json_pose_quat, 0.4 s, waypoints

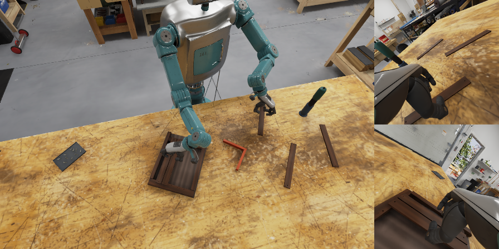R 525 -486 73, 4 -25 -97, -74 -66 14, 21, tips 16 22 106, 17 72 108, 7 44 74. L 574 78 71, 7 -19 -98, -74 -67 8, 20, tips 17 -22 107, 17 -71 107, 6 -43 74. Base. Camera 894 -604 961, -47 27 -84, 54 84 -3
{"right": {"position": [0.525, -0.486, 0.073], "rotation": [0.107, 0.908, -0.400, 0.067], "gripper": 0.021, "thumb": [0.016, 0.022, 0.106], "index": [0.017, 0.072, 0.108], "middle": [0.007, 0.044, 0.074]}, "left": {"position": [0.574, 0.078, 0.071], "rotation": [0.073, 0.910, -0.402, 0.072], "gripper": 0.020, "thumb": [0.017, -0.022, 0.107], "index": [0.017, -0.071, 0.107], "middle": [0.006, -0.043, 0.074]}, "base": [0.000, 0.000, 0.000]}

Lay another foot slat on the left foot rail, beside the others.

{"left": {"position": [0.569, 0.109, 0.006], "rotation": [0.030, 0.911, -0.406, 0.069], "gripper": 0.022, "thumb": [0.017, -0.021, 0.107], "index": [0.017, -0.073, 0.107], "middle": [0.007, -0.043, 0.074]}}
